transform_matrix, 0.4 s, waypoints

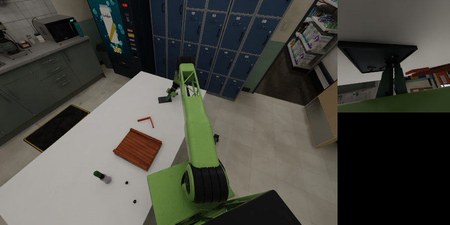R 941 -121 7, -25 65 -72, -93 -36 0, 6. Base. Head -19 50. Camera 13 169 964, 61 -21 -77, -33 -94 0
matrix: 0.257 -0.934 -0.248 0.941 -0.669 -0.357 0.652 -0.121 -0.698 -0.001 -0.716 0.007; gripper: 0.006
base: 0.000 0.000 0.000
head: -0.335 0.872

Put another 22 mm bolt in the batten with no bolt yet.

matrix: 0.018 -0.975 -0.221 0.919 -0.693 -0.172 0.700 -0.092 -0.721 0.141 -0.679 0.037; gripper: 0.000
base: -0.001 0.000 0.000
head: -0.333 0.872
